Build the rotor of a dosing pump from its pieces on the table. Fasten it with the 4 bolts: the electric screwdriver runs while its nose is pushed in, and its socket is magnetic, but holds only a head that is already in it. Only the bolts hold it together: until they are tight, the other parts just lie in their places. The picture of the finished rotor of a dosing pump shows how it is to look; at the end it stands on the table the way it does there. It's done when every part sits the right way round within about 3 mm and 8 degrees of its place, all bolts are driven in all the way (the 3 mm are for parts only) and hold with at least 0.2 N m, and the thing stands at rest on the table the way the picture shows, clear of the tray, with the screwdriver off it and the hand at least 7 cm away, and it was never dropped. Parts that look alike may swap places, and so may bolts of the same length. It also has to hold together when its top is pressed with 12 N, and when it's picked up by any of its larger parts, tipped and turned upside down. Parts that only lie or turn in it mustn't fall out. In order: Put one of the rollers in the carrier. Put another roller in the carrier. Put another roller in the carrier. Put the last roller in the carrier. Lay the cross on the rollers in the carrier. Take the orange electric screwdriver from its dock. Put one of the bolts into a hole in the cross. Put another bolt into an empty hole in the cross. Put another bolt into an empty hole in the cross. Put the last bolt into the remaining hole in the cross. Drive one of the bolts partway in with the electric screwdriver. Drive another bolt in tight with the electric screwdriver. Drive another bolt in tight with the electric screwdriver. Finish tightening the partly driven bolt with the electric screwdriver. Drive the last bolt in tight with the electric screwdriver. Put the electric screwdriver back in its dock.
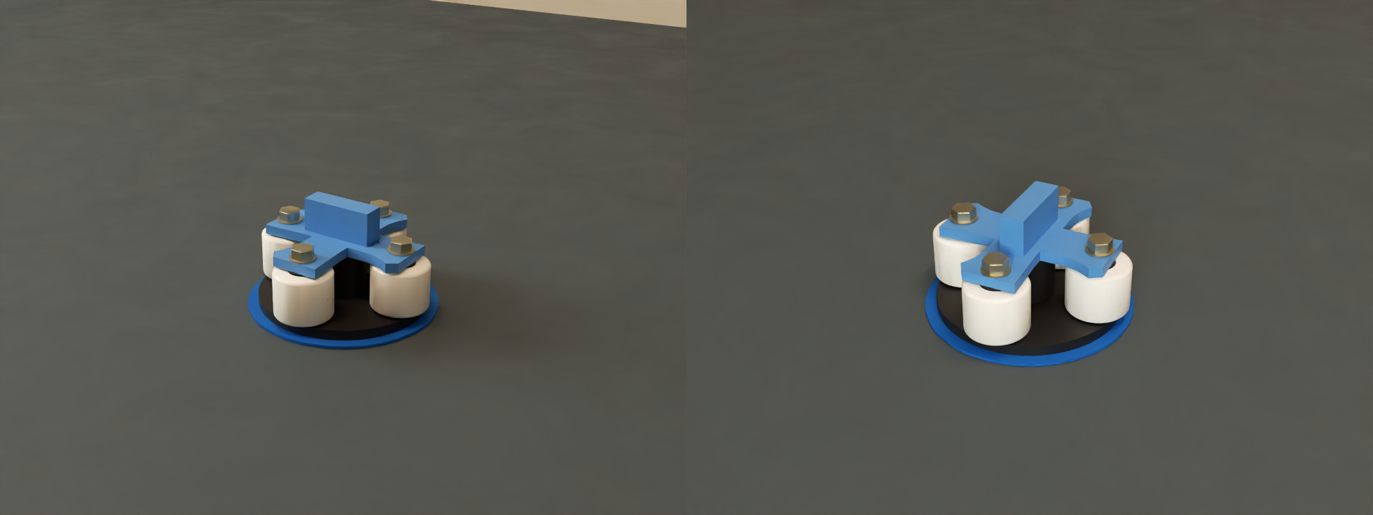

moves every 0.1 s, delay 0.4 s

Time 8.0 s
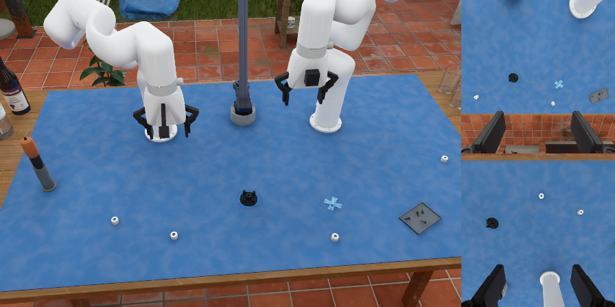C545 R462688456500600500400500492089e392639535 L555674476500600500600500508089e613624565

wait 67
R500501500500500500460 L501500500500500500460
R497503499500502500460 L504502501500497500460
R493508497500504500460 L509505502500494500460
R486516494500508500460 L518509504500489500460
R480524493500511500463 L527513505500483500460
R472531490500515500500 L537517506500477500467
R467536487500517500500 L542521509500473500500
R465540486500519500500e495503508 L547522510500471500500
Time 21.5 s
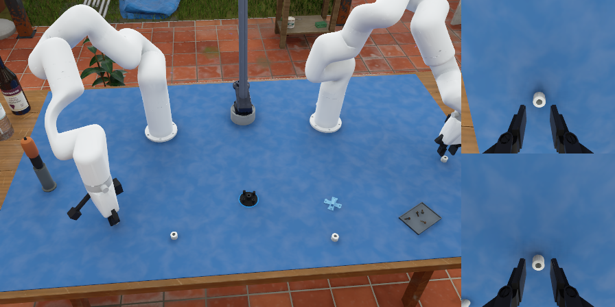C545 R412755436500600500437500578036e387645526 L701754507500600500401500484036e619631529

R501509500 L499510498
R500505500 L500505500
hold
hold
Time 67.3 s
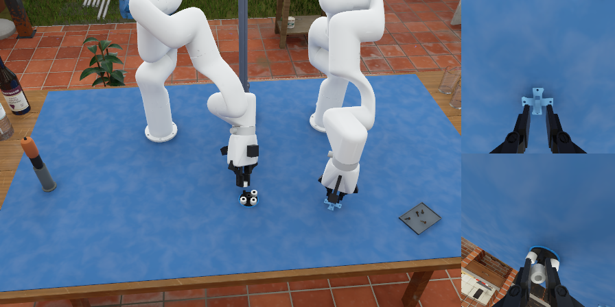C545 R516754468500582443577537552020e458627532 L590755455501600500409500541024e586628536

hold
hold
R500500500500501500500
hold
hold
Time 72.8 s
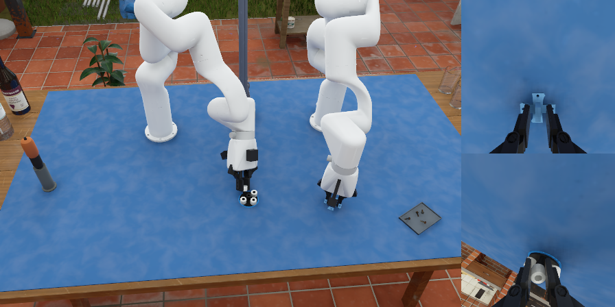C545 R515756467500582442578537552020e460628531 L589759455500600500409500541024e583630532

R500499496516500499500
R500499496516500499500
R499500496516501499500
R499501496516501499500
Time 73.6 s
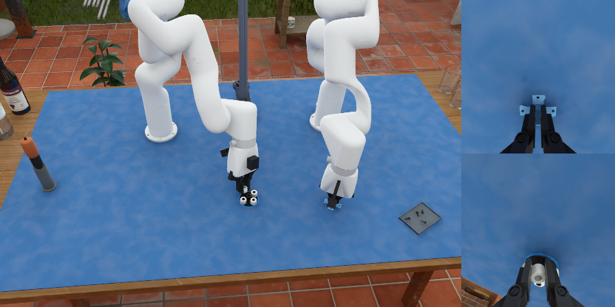C545 R515756466500597475578515561020e457628527 L589759455500600500409500540007e583630532

R499505499507500500500
R499505500504500500500e505503497
R499505500
R499505500
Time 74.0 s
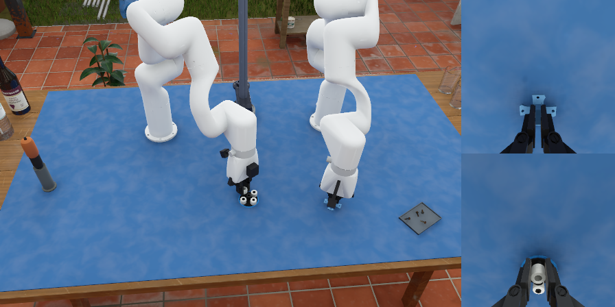C545 R515757465501600494577503563020e457629522 L589759455500600500409500540007e583630532

hold
hold
hold
hold
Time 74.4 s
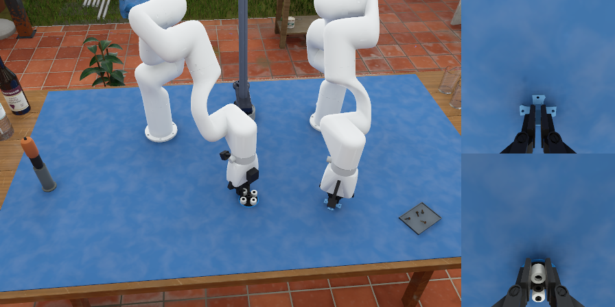C545 R515759465501600500577499563020e459630521 L589759455500600500409500540007e583630532

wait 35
R500500500500501500515
R500500500500501500509
R500500500500500500500
R500500500
R500499500 L500499500
R501494499 L501495500
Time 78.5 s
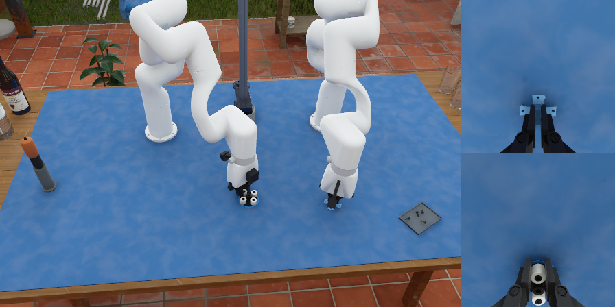C545 R515760465501600500578499563021e459630521 L589759455500600500409500540007e583630532

R501488499 L501488500
R502477499 L499478500
R497470500 L492471501500502500500
R484464499500501500500 L478469501500505500500
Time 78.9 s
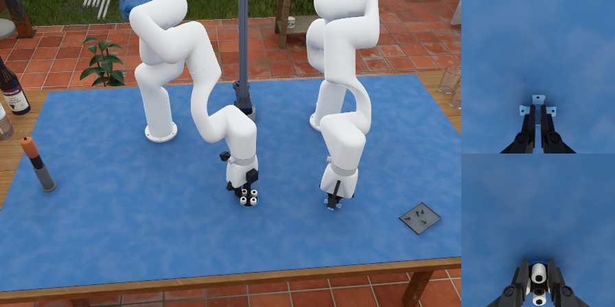C545 R515759465501600500578499563029e459630521 L589759455500600500409500541007e584629533

R466466501501503501529 L462473502500507500500
R454474502501504501500 L451484503501509500500
R450480503500504500500 L448492503501510500500
R446483502500504500500 L444496503500511500500
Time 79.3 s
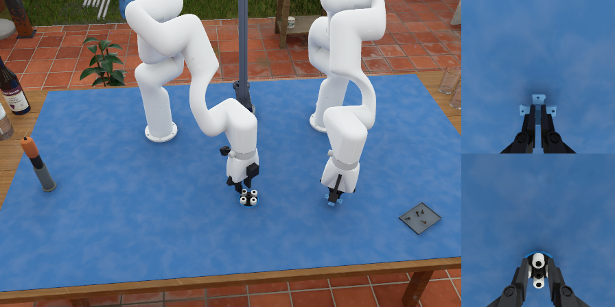C545 R514749465502600499578499563029e452626528 L587750455500600499409500542007e591626540

R447484502501503500500 L445497504500511500500e480504500
R446485503501504501500 L446498505500511500500
R446485504501504501500 L446498505500511501500
R448484504500504501500 L446498504500510501500
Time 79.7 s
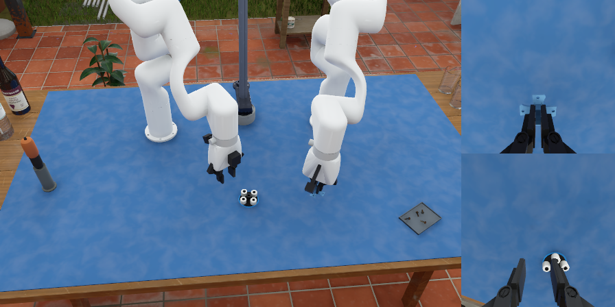C545 R495739466501600499581500559046e439623540 L568743456500600500416500554007e589626542

R447485504501504501500 L446500504500510500500
R446484503501504501500 L445503504500510500500
R447484503501504500500 L451509504500510500500e471513496
R447484502500504500500 L464517502500507501500
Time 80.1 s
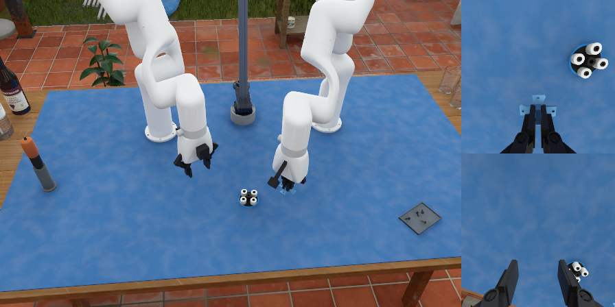C545 R473732467501600499584499554058e428624554 L545742458500600500425500566007e580628541

R448486503500504501500e492508522 L480524501500504501500
R447485502500504501500 L493522499
R447484502501504501500 L496515500
R447483502501504501500 L500506499
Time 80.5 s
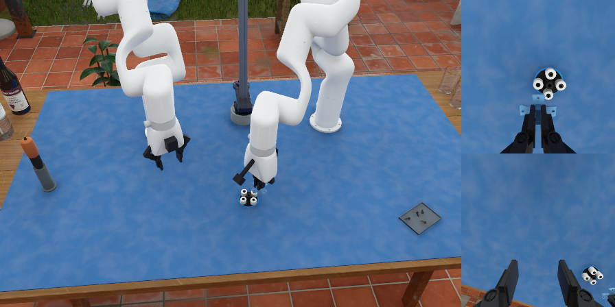C545 R452725468502600500587499550058e423627566 L523745459501600500435500576007e569633539

R447483502501504501500
R446482503500504501500
R444483504500504501500
R447484503500504501500
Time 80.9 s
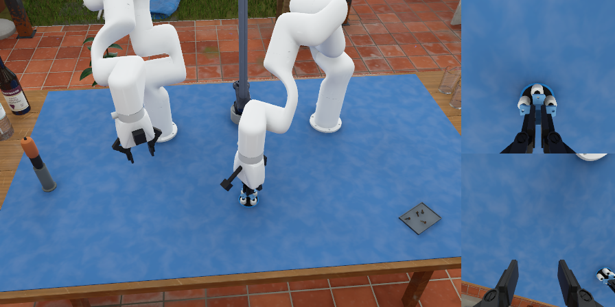C545 R430719470501600500589499545058e422630573 L520752459500600500437500577007e564636537

R447485502501504501500
R448485502501504501500
R448485501500504501500e498495487
R447484500500504501500
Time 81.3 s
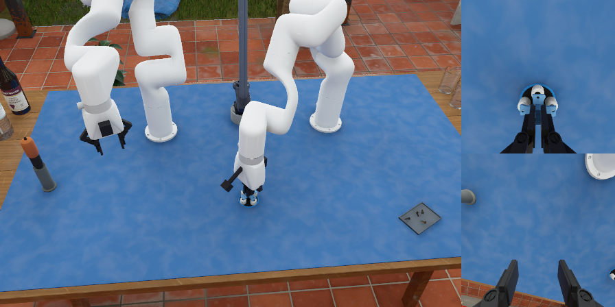C545 R408712471501600499592499540058e423631575 L520753460500600500437500577007e565636537

R448484500500504501500
R448484499500504500500
R448484500500504500500
R450486501500503501500
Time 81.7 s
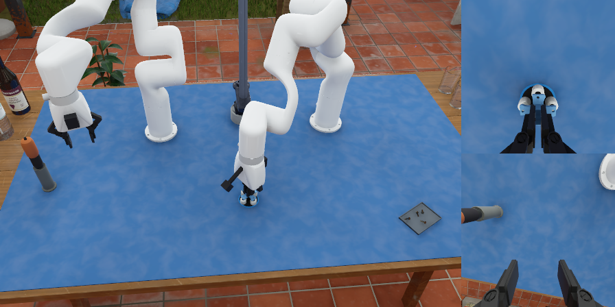C545 R386706472501600500594500534058e423629570 L520753460500600500437500577007e565636537

R450490504500504501500
R460502504
R470511502500502501500
R485515501
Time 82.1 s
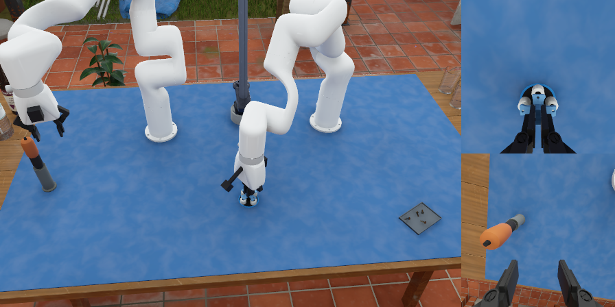C545 R365700472501600500596499529058e423625559 L520753460500600500437500577007e565636537

R495512500
R500508500500501500500
hold
hold
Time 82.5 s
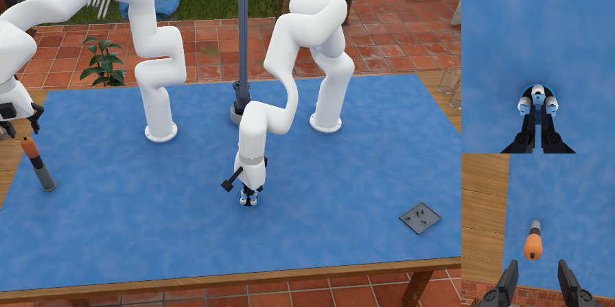C545 R349701473500600500597500526058e424624548 L520753460500600500437500577007e565636537

hold
hold
hold
hold
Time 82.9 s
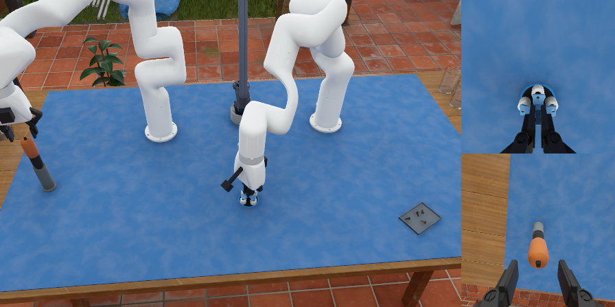C545 R349703473500600500597500525058e424624547 L520753460500600500437500577007e565636537

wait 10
L500501500
L500503500
hold
L500502500
hold
hold
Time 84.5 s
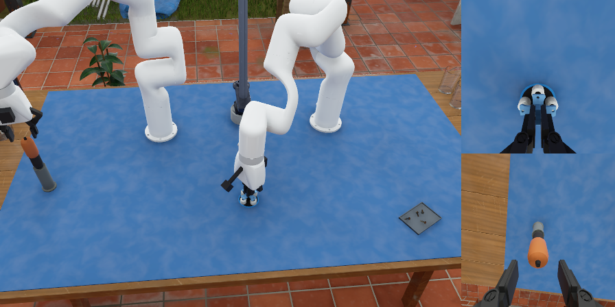C545 R349703473500600500597500525058e424624547 L520753459500600500437500577007e565636537

hold
hold
hold
hold
hold
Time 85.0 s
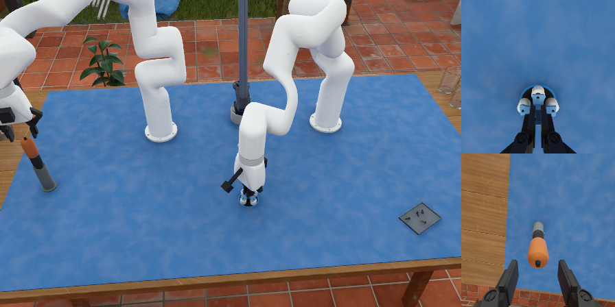C545 R349703473500600500597500525058e424624547 L520754459500600500437500577007e564636537

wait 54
L500500500500500500515
L500500500500500500512
hold
hold
R500501500
R500504500 L500497500
R500509501 L501492500
R500516501 L504483499
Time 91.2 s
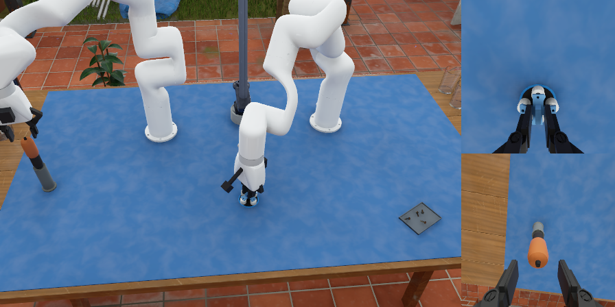C545 R349703473500600500597500525058e424624547 L520754459500600500437500577019e564636537

R499522500 L510476499500501501500
R500527500 L524476496499504504500
R500528499 L540483493500506507495
R500523500 L552493490500507508500
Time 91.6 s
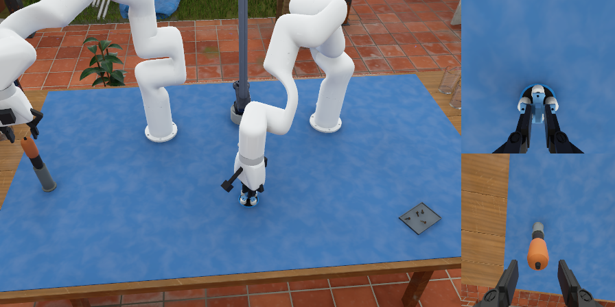C545 R349706473500600500597500525058e424624546 L520751459500600500437500577019e566635538

R500516500499499500460 L553498491499508509500
R499508501499500501460 L553502493499508509505
R500504501500500501460 L556502491498507509500
R501500499500500500460 L554502491498508509500
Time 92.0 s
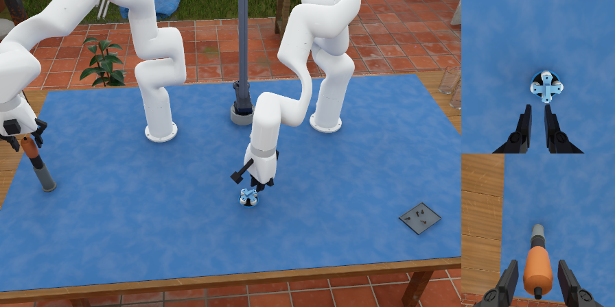C545 R349717473500600501597500525058e426624540 L532743457493600500441496581019e579629539

R500500500500500500460 L552502491498508509500
R500500500500500500490 L552501491498507509500
R500500500500500500490 L553501492498507509500
R500500500500500500490 L554500491497507509500e504502490
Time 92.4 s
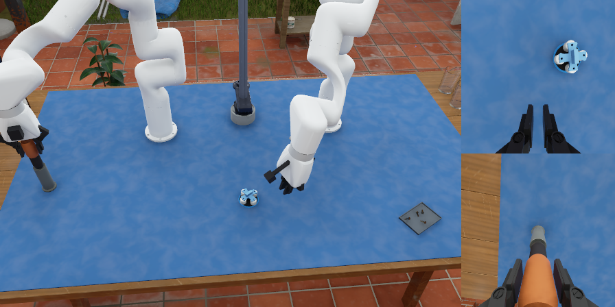C545 R349720473500600500597500525038e426624539 L555743454480598499452491587014e589626540

L553500490497508509500
L552500490497508509500
L554502491497507509500
L554502492496507509500
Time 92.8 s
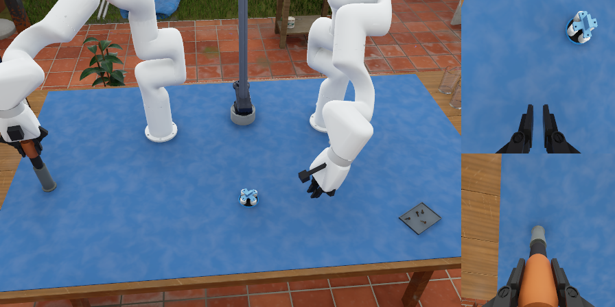C545 R349720473500600500597500525038e426624539 L576744450467595499463488592014e593626537

L555501492496507509500
L555499492496507509500
L554499492496507509500
L555499492496506509500
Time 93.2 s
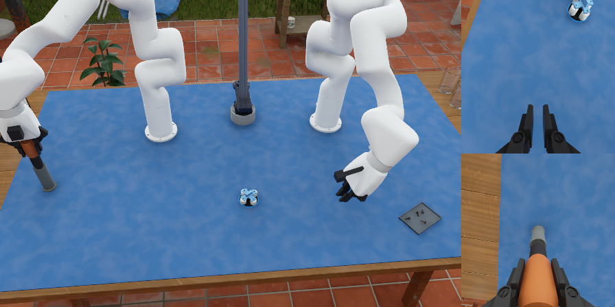C545 R349720473500600500597500525038e426624539 L598744447455589498474489596014e594630528

L554500492495506509500e525526466
L553503491495506509500
L551507492495506509500
L543516493496505508500
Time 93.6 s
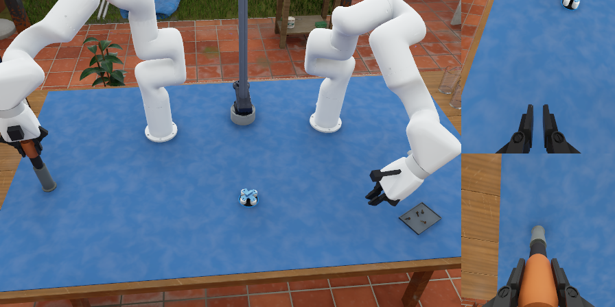C545 R349720473500600500597500525038e426624539 L621744443445583498485492599014e601637514

L531525495497503505500
L513525496498502503500
L506518498499500501500
L503509499
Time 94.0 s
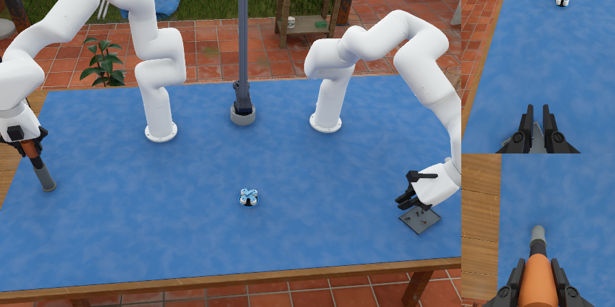C545 R349720473500600500597500526038e426624539 L642746440435576498495498600014e615650502

hold
hold
hold
hold
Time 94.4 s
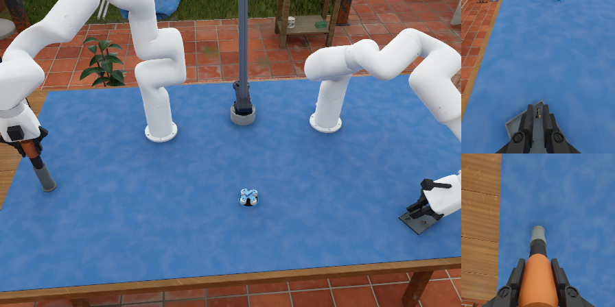C545 R349720473500600500597500525038e426624539 L649754439432573498497500600014e620656499

hold
hold
hold
hold
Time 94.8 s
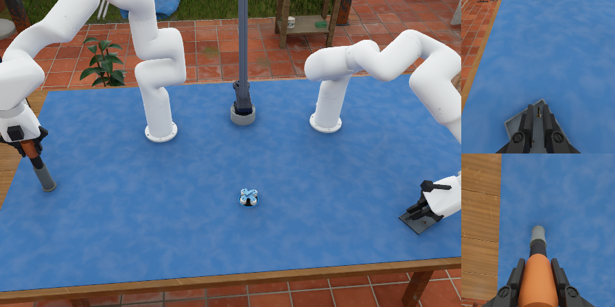C545 R349720473500600500597500525038e426624539 L648755439432573498497500600014e620656499

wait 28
L499501500
L497502500500499500500
L496503501
L496504500500498500500
L498504500
L499503500
L500502499500503500500
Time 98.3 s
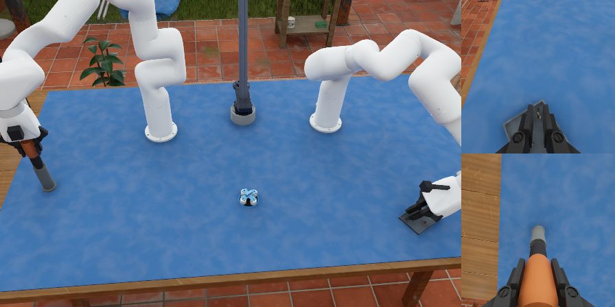C545 R349720473500600500597500525038e426624539 L647756439432573497496500600014e619656499

L500501498500508500500
L499500497500508500500
L501500496
L501500497500501500500
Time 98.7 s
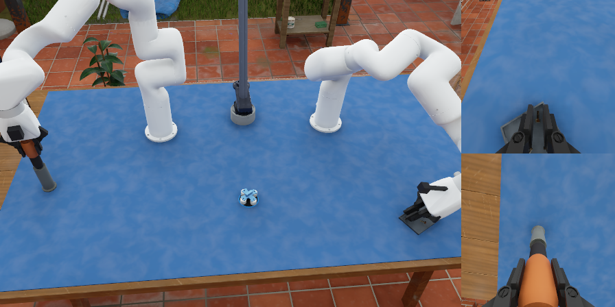C545 R349720473500600500597500525038e426624539 L647757439432573497496500600014e619656499

hold
hold
hold
hold
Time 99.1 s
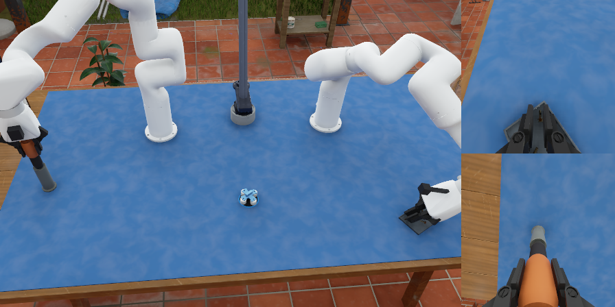C545 R349720473500600500597500525038e426624539 L647757437432573502503500600014e620659497

hold
hold
hold
hold
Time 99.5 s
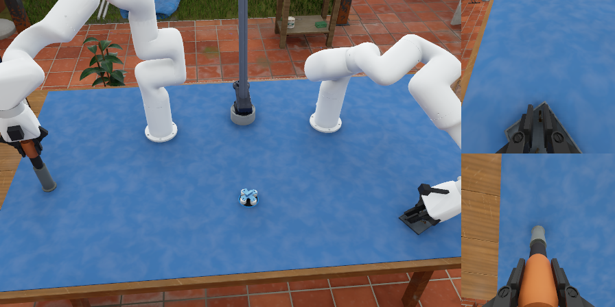C545 R349720473500600500597500525038e426624539 L647757437432573502503500600014e620659497

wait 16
L500501501
L499501503500501500500e497501498
L499502503500502500500
L499502501
L500502501
L500501500
L500501500500500500486
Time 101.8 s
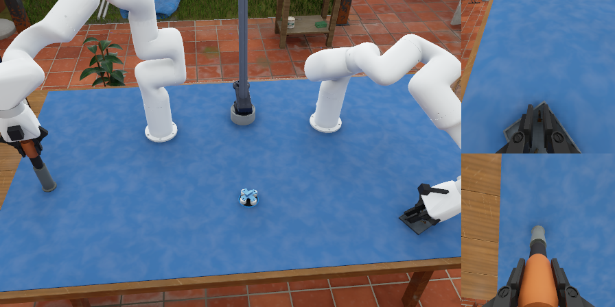C545 R349720473500600500597500525038e426624539 L646757438432573503504500600014e620659497

hold
hold
hold
hold
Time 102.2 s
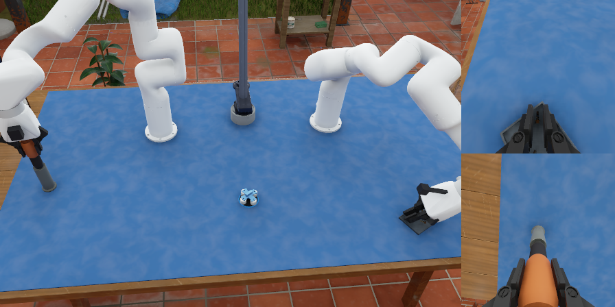C545 R349720473500600500597500525038e426624539 L646758438432573503505500600014e620659497

hold
hold
hold
hold
